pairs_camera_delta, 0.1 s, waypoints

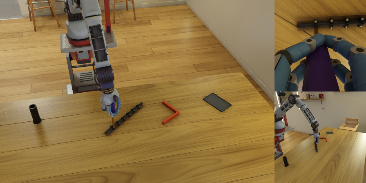R -127 104 1401, 8 73 67, 64 -56 53, 0, tips 22 0 143, 18 9 146, -18 4 143, -18 -5 145. Base. Camera 1125, 1 -76 -64

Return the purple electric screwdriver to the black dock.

position x=+0 y=+4 z=+5 rotation rx=+0.5 ry=+0.3 rz=-0.3 thumb thumb_x=-3 thumb_y=+19 thumb_z=-13 index index_x=+0 index_y=-37 index_z=-25 middle middle_x=+0 middle_y=-28 middle_z=-19 ring ring_x=+0 ring_y=+33 ring_z=-24
